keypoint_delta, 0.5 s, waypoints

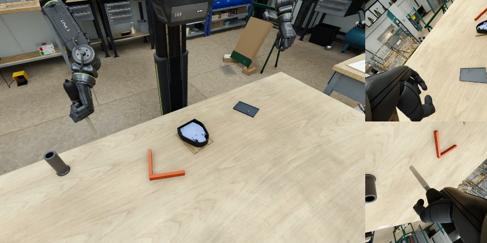R -351 371 391, -63 30 -72, 71 60 -37, 0, tips 37 50 86, 17 31 60, 5 32 59, -9 36 49, -18 32 46. L 452 355 844, 0 100 -1, -16 1 99, 5, tips 14 -27 90, 15 -52 91, 6 -37 62, -8 -34 55, -18 -33 50. Base. Camera 617, -1 70 72, 100 1 0

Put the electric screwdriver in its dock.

R401505434457499557451499549t491511495i500506482m502506482r512488494l502500500 L500500500499500505501500496m500500500r500500500l500500500 B500500500
